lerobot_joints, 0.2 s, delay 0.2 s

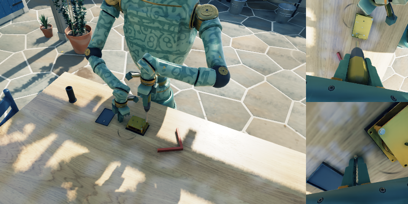R joints 43 14 -77 82 65 -99 126, 404 -57 13, 10 -6 -99, 49 87 0, 6. L joints 71 32 -73 110 116 -124 27, 413 113 250, 0 -2 -100, -100 0 0, 31. Torso joints 399. Base. Camera 1056 404 983, -64 -26 -72, -41 91 3
{"right_j1.pos": 43.4, "right_j2.pos": 14.5, "right_j3.pos": -76.9, "right_j4.pos": 82.3, "right_j5.pos": 64.9, "right_j6.pos": -98.9, "right_j7.pos": 125.8, "right_grip.pos": 5, "left_j1.pos": 70.9, "left_j2.pos": 31.8, "left_j3.pos": -73.3, "left_j4.pos": 110.3, "left_j5.pos": 115.7, "left_j6.pos": -123.5, "left_j7.pos": 27.0, "left_grip.pos": 28, "t1.pos": 399.4, "forward.pos": 0.0, "left.pos": 0.0, "turn_left.pos": 0.0}

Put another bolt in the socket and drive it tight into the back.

{"right_j1.pos": 43.3, "right_j2.pos": 14.3, "right_j3.pos": -76.8, "right_j4.pos": 81.9, "right_j5.pos": 64.7, "right_j6.pos": -98.7, "right_j7.pos": 126.0, "right_grip.pos": 0, "left_j1.pos": 71.0, "left_j2.pos": 31.8, "left_j3.pos": -73.3, "left_j4.pos": 110.3, "left_j5.pos": 115.9, "left_j6.pos": -123.6, "left_j7.pos": 27.0, "left_grip.pos": 0, "t1.pos": 399.3, "forward.pos": 0.0, "left.pos": 0.2, "turn_left.pos": 0.0}
